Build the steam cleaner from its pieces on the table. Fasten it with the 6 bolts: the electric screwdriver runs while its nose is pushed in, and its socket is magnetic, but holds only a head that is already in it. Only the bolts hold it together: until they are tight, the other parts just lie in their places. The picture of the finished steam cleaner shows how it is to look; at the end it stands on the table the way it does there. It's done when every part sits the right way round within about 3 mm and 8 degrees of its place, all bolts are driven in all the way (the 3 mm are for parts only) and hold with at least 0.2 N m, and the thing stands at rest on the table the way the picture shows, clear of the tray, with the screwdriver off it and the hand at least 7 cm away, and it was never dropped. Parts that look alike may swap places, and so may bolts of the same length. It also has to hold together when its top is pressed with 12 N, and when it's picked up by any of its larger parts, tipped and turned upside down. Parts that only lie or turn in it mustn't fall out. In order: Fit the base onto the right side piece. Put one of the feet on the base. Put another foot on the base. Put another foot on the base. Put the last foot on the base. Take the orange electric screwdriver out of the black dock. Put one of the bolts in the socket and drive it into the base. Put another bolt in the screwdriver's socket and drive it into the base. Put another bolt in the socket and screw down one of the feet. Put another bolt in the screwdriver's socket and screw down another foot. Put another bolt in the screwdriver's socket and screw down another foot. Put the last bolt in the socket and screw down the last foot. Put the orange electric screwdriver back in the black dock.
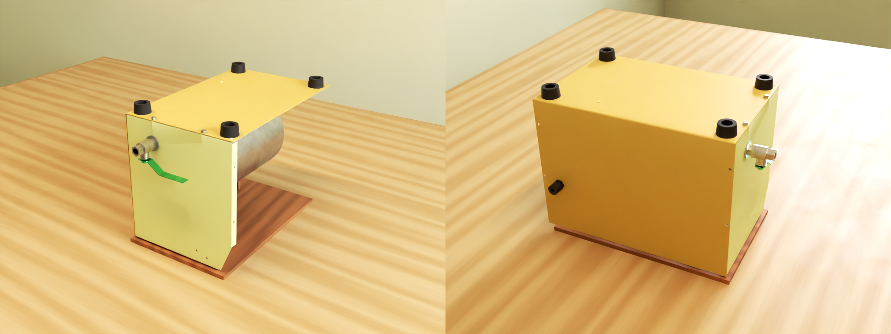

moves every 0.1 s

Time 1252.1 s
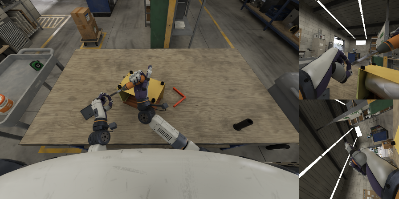C558 R482585340455413518517511598000t567594579i522536572m505531567r489529564l472541573e558637256 L444629335527537589557568454000t517458606i519448607m507456566r490458558l478459553e449629199 E500558

L487508496
L487508496
L492504497
L498501499
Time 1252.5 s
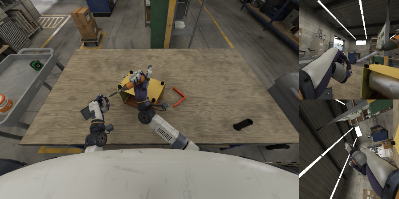C558 R482585340455413518517511598000t567594579i522536572m505531567r489529564l472541573e558637256 L440632333527537589557568454000t517458606i519448607m507456566r490458558l478459553e444629198 E500558

hold
hold
hold
hold
